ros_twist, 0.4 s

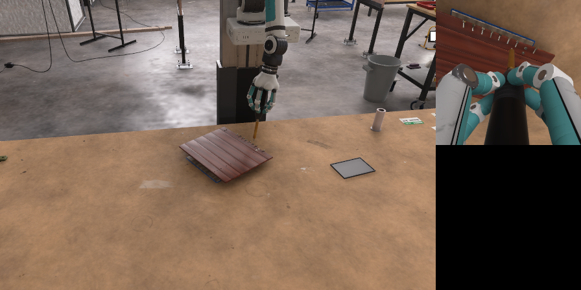R 541 -62 207, 13 -21 -97, 99 -2 14, 27, tips 0 -20 146, 18 -12 146, 16 16 146, -9 21 146, -21 -2 145. Base. Camera 1743 -397 864, -82 11 -56, 14 99 0

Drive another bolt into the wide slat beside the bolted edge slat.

twist: {linear: {x: 0.035, y: -0.016, z: 0.010}, angular: {x: 0.32, y: -0.18, z: -1.55}}
gripper: {position: 0.013}
thumb: {thumb_x: 0.000, thumb_y: 0.000, thumb_z: 0.000}
index: {index_x: 0.000, index_y: 0.000, index_z: 0.000}
middle: {middle_x: 0.000, middle_y: 0.000, middle_z: 0.000}
ring: {ring_x: 0.000, ring_y: 0.000, ring_z: 0.000}
little: {little_x: 0.000, little_y: 0.000, little_z: 0.000}
cmd_vel: {linear: {x: 0.000, y: 0.000}, angular: {z: 0.000}}
